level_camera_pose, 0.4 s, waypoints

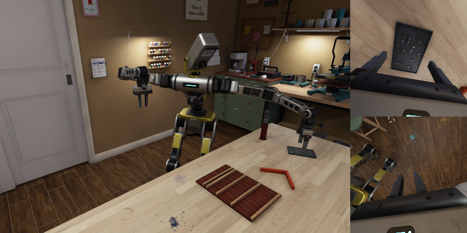R -198 424 1300, 0 100 0, -87 0 -49, 27. L 767 630 1157, 0 100 0, -34 0 -94, 110. Base. Camera 679, 0 36 93, 100 0 0
R450606575500600500413500451027 L692658539500600500466500406110 B500500500

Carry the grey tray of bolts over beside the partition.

L693666539500600499465499406110
